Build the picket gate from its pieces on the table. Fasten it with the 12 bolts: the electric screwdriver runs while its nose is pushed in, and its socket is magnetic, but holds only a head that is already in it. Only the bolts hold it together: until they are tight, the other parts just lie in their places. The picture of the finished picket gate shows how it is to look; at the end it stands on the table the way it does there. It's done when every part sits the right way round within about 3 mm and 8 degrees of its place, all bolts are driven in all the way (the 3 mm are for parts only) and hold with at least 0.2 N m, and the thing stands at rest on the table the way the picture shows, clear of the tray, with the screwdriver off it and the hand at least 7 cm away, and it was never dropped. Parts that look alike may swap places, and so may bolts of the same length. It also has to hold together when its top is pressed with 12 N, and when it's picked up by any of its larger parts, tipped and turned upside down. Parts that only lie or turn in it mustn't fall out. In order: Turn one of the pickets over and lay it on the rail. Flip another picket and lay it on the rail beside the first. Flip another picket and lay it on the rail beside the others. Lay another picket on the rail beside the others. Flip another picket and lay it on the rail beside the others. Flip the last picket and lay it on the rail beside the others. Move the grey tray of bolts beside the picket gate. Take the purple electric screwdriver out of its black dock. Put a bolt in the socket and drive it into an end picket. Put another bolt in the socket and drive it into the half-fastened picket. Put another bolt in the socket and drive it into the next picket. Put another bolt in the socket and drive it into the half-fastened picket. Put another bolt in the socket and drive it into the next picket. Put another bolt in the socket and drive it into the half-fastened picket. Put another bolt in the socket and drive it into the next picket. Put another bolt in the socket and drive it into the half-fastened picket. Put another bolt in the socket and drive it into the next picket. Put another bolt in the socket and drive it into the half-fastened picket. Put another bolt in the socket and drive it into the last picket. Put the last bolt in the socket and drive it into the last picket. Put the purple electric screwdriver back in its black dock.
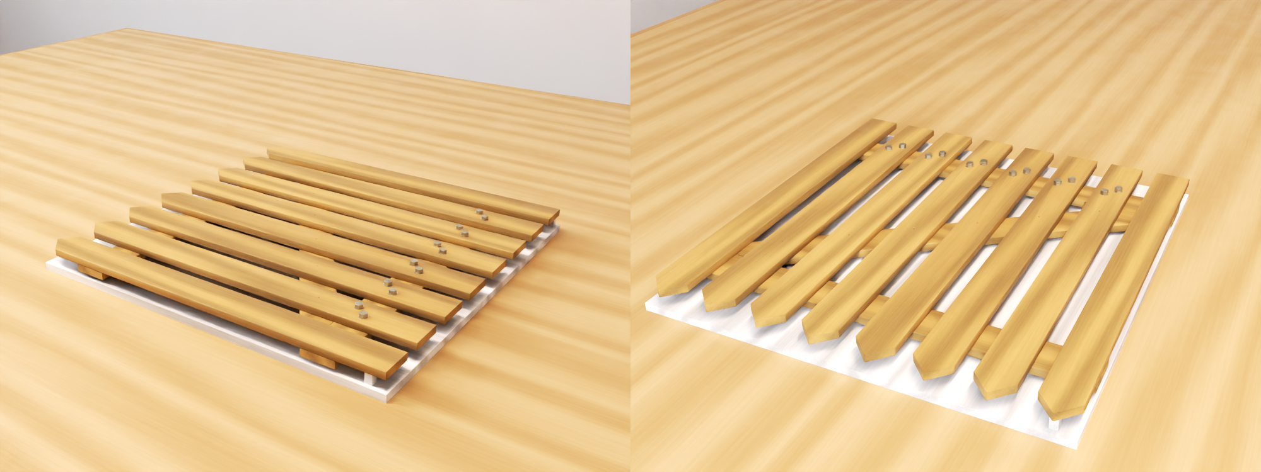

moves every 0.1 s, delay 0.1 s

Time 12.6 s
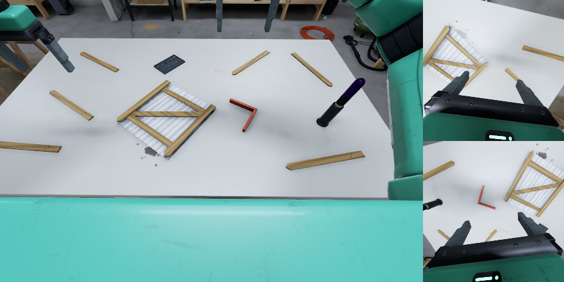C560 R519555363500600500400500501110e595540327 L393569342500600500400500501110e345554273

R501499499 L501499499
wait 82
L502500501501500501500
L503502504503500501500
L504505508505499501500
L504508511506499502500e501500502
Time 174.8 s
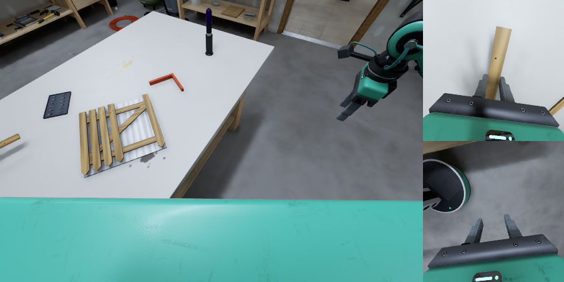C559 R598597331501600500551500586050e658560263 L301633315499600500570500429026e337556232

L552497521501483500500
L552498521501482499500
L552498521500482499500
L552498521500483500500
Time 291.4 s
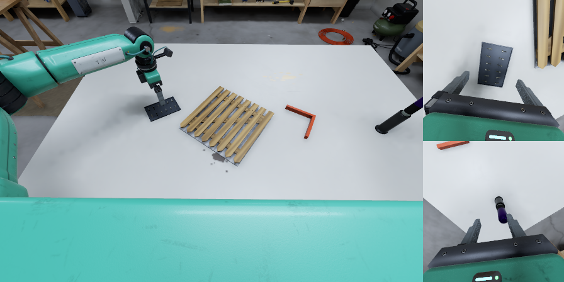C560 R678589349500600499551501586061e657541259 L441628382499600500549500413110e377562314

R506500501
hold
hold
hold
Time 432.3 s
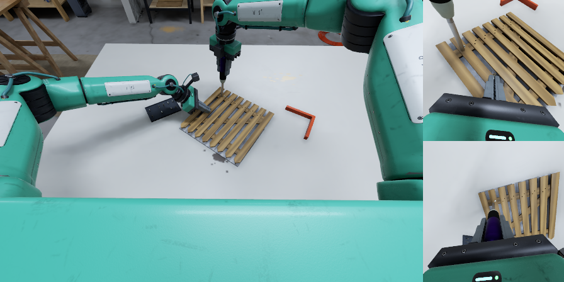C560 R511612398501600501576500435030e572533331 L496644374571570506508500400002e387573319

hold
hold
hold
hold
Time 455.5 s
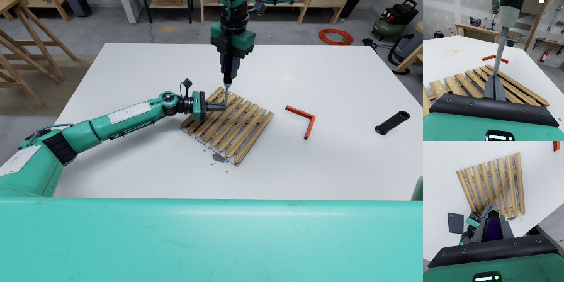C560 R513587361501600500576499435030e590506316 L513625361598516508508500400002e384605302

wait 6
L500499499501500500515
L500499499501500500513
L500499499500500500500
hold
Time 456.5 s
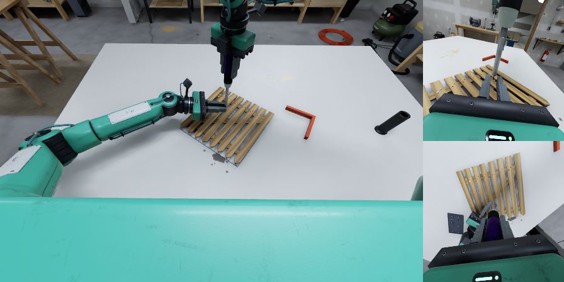C560 R513587361501600500576499435030e590506316 L513625361598516508508500400015e384605302

hold
L499499499
L496498498
L489497498500500501500
R501499501 L481497498499500502494
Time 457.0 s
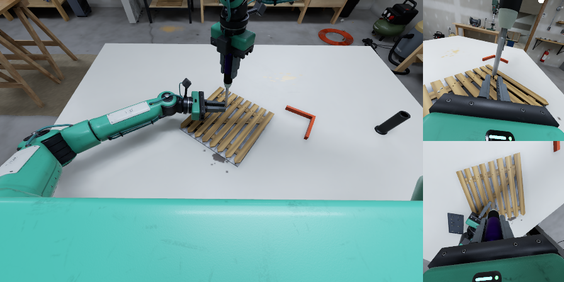C560 R513587361501600500576499435030e590506316 L512624361598516508508500400015e384605302

R503502507 L474499500497499507500
R506506516 L471502502495499512500
R510511527 L471506506492498519500e483444516
R514516538 L471511507488497525500
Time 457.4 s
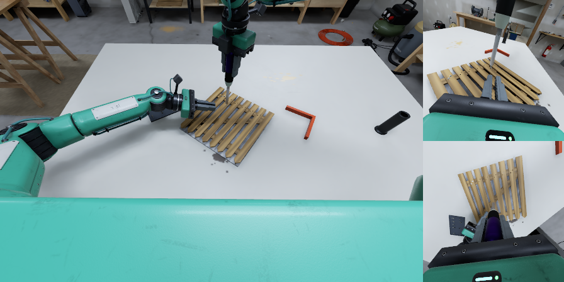C560 R514589366501600500576499435030e590508318 L501625362595529508510495401007e376597301

R516517544 L470511510487495529500
R516517545 L468513511486492530500
R513515539 L468511511485489528500
R510515530 L468510511483485525500
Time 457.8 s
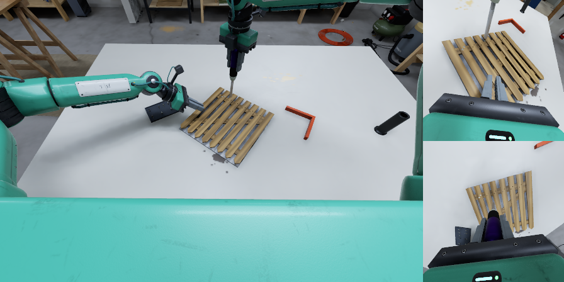C560 R520597384501600499576499435030e587518322 L488631366576565507524482404007e374568310

R506511518 L470508510482482523500
R503506508 L471508510483479521500
R502501502 L471508510484477519500
R501499499 L471508511486475519500
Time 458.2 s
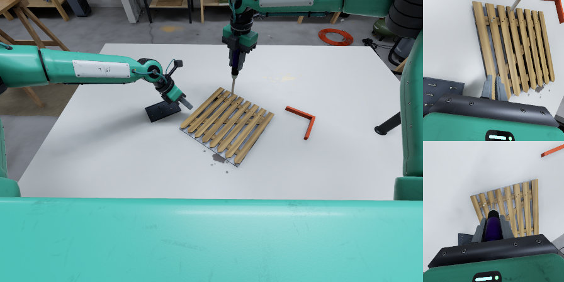C560 R522602391501600500576499435030e584523325 L477635370553585505551473418007e380550315

L471508511488474518500
L473507510489473517500e520487510
L474506509490471515500e516494508
L476505508492470513500e509503506
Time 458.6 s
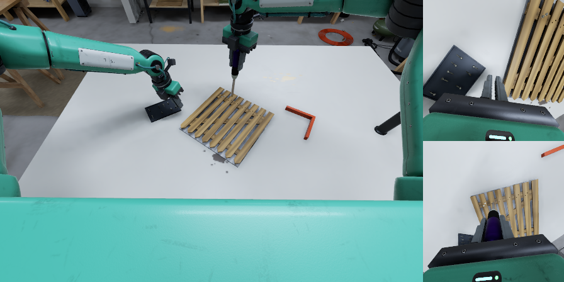C560 R522602392501600500576499435030e584524325 L464638375529596503583477449007e387540319

L478505507493469510500
L480505506494468508500e502511503
L480504507496467508500
L480504507497467508500
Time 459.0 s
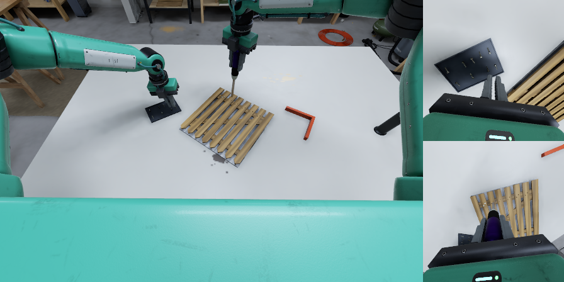C560 R522603392501600500576499435030e584524326 L453642379512599501599489499007e389542320

L482502507498469507500e503507502
L484503505498473506500
L487502504499480504500e501510502
R500498499 L492500503500487503500
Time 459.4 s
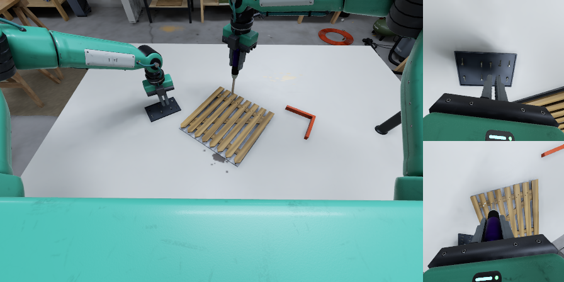C560 R522601392501600500576499435030e584523325 L446642382502600500591498540007e389543321

L496500501500493502500
hold
hold
hold
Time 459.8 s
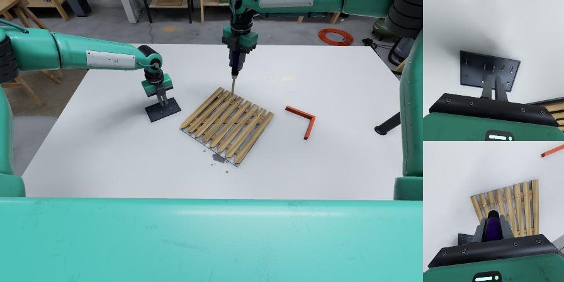C560 R522602392501600500576499435030e584524325 L444643383500600500587500548007e389544321

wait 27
L500500499
R500502498 L499503500500499500500
R499506498 L498507502
R499510499 L497510503500498500500
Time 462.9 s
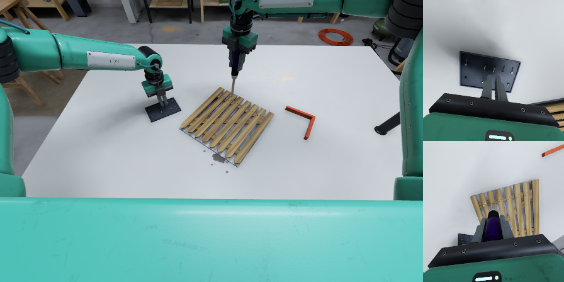C560 R522603391501600500576499435030e584524326 L444644383500600500587500549007e390544321

R500510499 L496512503
R501508499 L497511501
R501505499 L499507500
R501502499 L500504499
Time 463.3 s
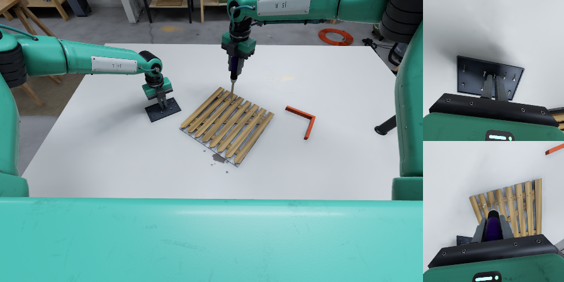C560 R522607391501600500576499435030e584526326 L443649384500600500587500550007e390548322

R500501498 L500502499
hold
hold
hold
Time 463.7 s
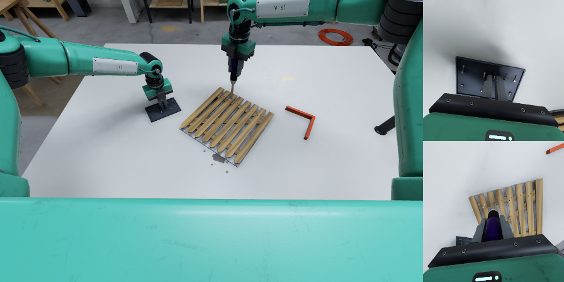C560 R522608392501600500576499435030e584527327 L442650385500600500587500550007e390549322

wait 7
L501499499500500500503
R501499499 L501499499500500500503
R501501499 L501499499500500500490
R501502499
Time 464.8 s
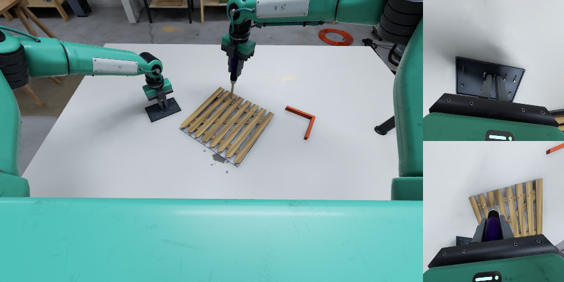C560 R522608392501600500576499435030e584527327 L442650385500600500586500550010e391549322

R501502499
R500501499
L501497499
L501493499
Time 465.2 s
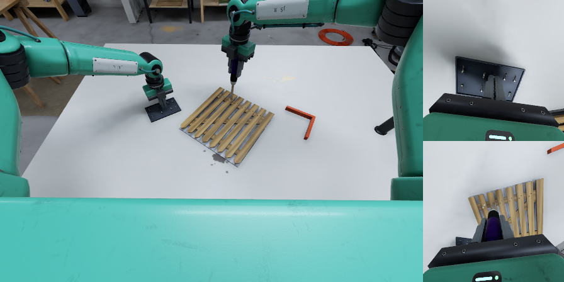C560 R522610392501600500576499435030e584528327 L443650385500600500586500550002e391549322

L501487499
L500483499
L500485498
L500492498
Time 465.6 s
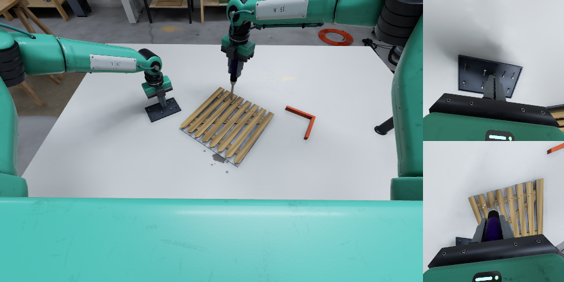C560 R522610392501600500576499435030e584528327 L443646385500600500586500550002e390546321

hold
L500499500
hold
hold
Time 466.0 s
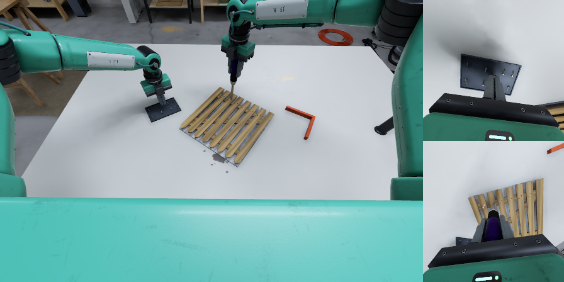C560 R522610392501600500576499435030e584528327 L443644384500600500586500550002e389545321

hold
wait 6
L503499498501502499500
L507498497501506498500
R501499499 L513497496501512495500
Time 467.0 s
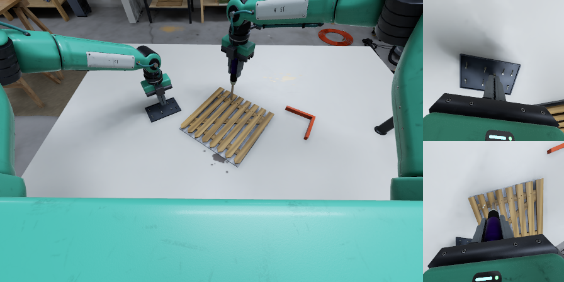C560 R522610392501600500576499435030e584528327 L443644384501600500588499548002e389545321

L521497494501519492500
L528497492503526490500
L533497489505530489500
R501499499 L535496489507532488500
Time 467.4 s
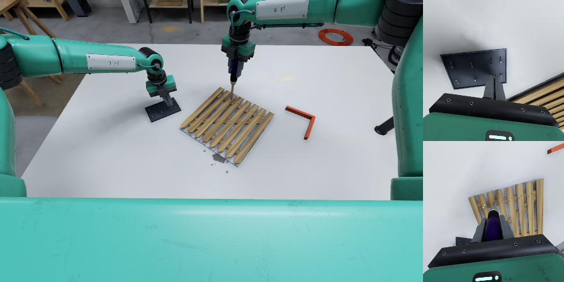C560 R522610392501600500576499435030e584528327 L453643382512599501597488519002e388548320

L536496489508532487500e498513499
Re496501501 L535495489509532487500
L536496488510531488500
L536496490512530488500
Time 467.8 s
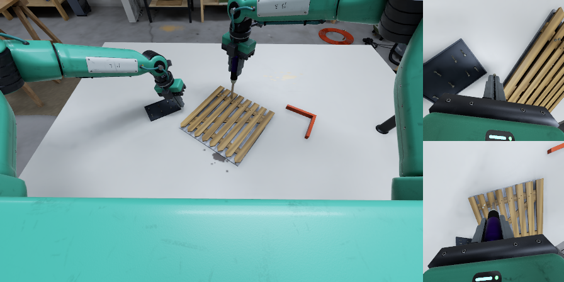C560 R522609392501600500576499435030e584527326 L467641377531595503591471472002e386551319

L536500489514530488500
L535496490516530488500
L534495489517529488500
L534495489518528488500
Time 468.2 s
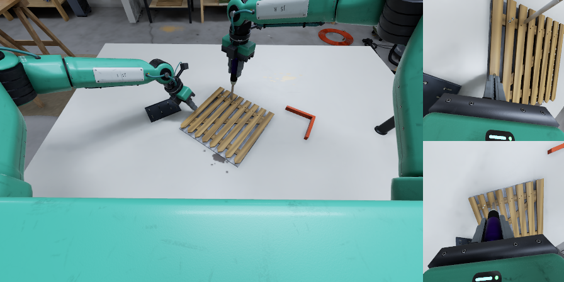C560 R522610392501600500576499435030e583527327 L481641374546589504568468435002e386559319

L535495488519528489500
L534496489519526489500
L532497489520524490500
L526499491518519491500
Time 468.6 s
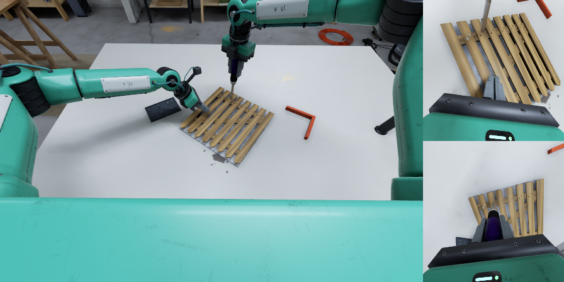C560 R522610392501600500576500435030e583527327 L496639369563578505527484405002e386568319

L520501493514514493500
L512504496508509496500
L506505497504504498500
L502503498
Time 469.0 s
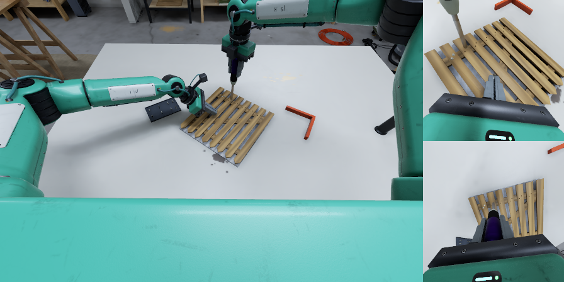C560 R522610392501600500576500435030e583527327 L504641367570571506508500400002e388575318

hold
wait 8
R500500499 L501501499
R500501499 L501503499
R500503499 L501504499
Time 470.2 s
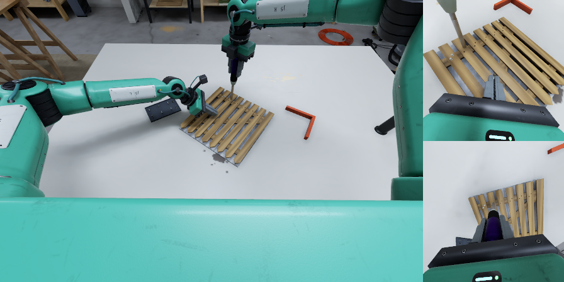C560 R522610392501600500576499435030e583527327 L504642367570571506508500400002e388577318

R500505499 L500504499
R501506499 L500504500
R501505499 L500503500
R501505499 L501502500
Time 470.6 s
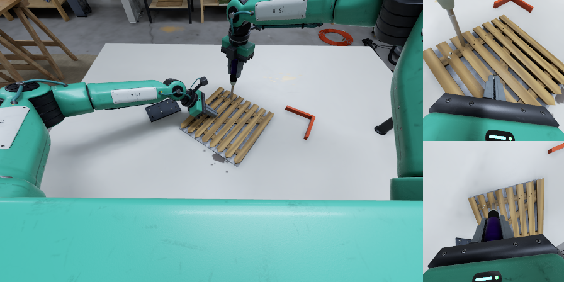C560 R522610392501600500576499435030e583528327 L504643367570571506508500400002e388578318

R501506499 L500502499
hold
R501505499 L500503499
hold
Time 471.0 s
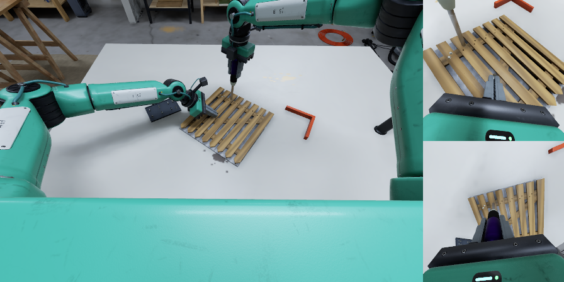C560 R522611392501600500576499435030e583528328 L504644368571570507508501400002e389578318

hold
hold
R500505499
hold
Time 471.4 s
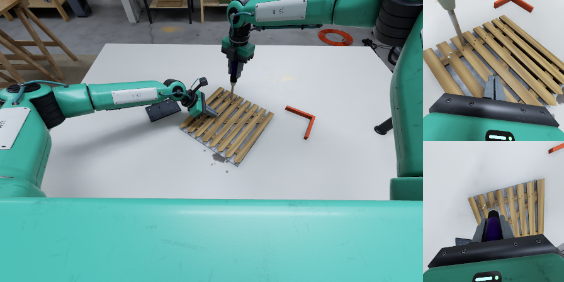C560 R522611392501600500576499435030e583528328 L504644368571570506508501400002e389579318

hold
R501505499
R501506499
hold
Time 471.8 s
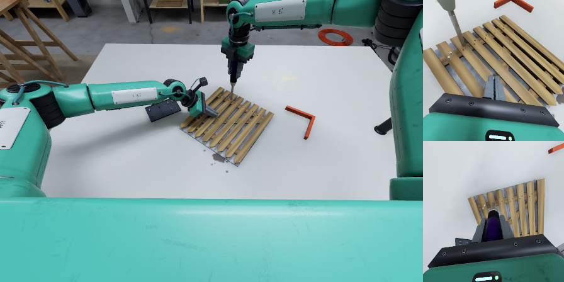C560 R522611392501600500576499435030e583528328 L504644368571570506508501400002e389579318

hold
hold
hold
hold
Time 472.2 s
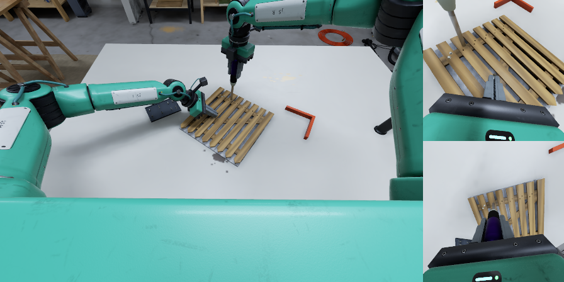C560 R522611393501600500576499435030e583528328 L504644368571570506508501400002e389579319

hold
hold
hold
hold
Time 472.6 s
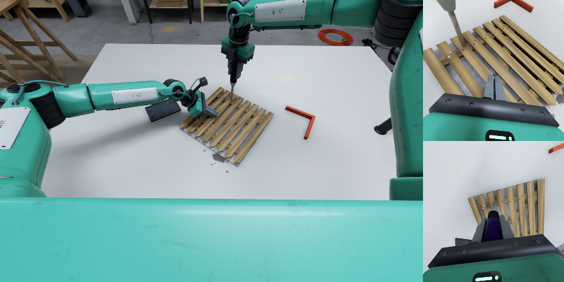C560 R522611392501600500576499435030e583528328 L504644368571570506508501400002e389579318

R501505499
hold
hold
R501505499
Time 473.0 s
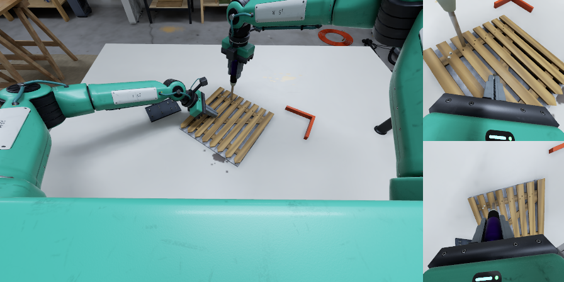C560 R522611392501600500576499435030e583528328 L504644368571570506508501400002e389579318

hold
R501505499
hold
hold
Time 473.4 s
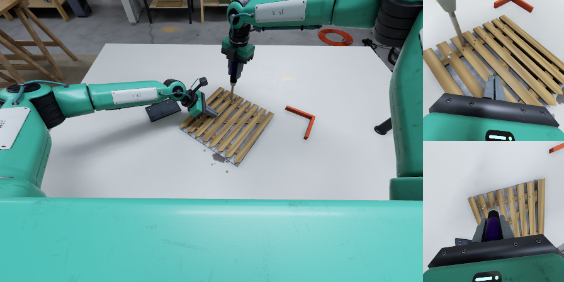C560 R522612392501600500576499435030e583528328 L504644368571570506508501400002e389579318

R501505499
hold
hold
hold
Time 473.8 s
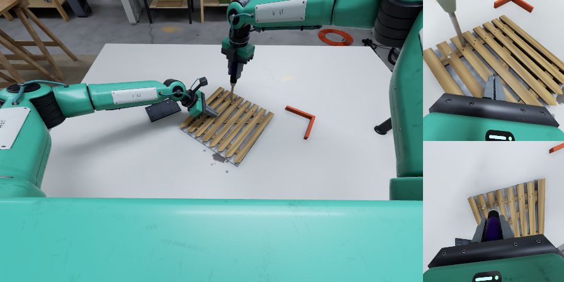C560 R522612392501600500576499435030e583529328 L504644368571570506508501400002e389579318

R501505499
hold
hold
hold
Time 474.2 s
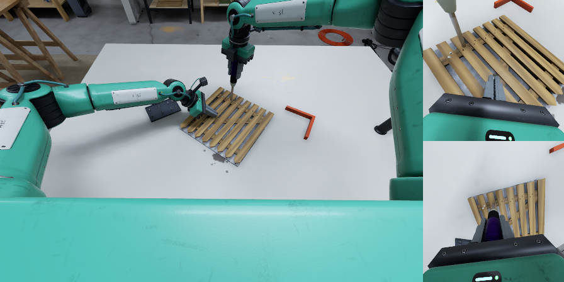C560 R522612392501600500576499435030e583529328 L504644368571570506508501400002e389579318

hold
hold
hold
hold
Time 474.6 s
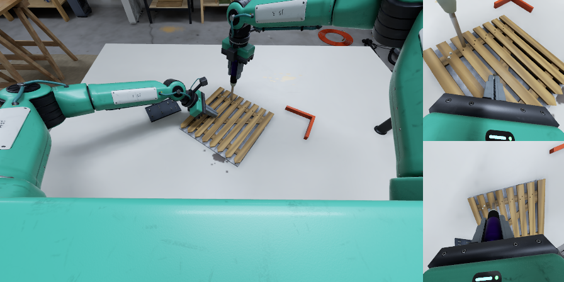C560 R522612392501600500577499436029e583529328 L504644368571570506508501400002e389578318

hold
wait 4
R500504499
R500503499500499500500
R500502499500498500500
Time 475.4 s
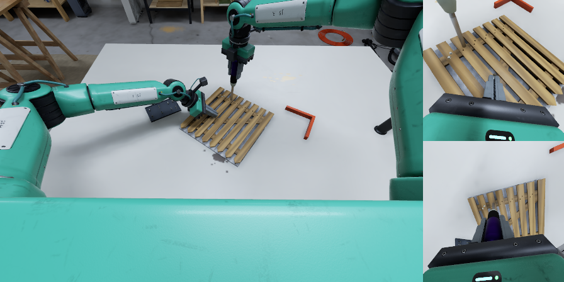C560 R522612392501600500576499435029e583529328 L504644368571570506508501400002e389578318

R501500499500496500500
R501499500500495500500
R501498500500496500500
R500497499
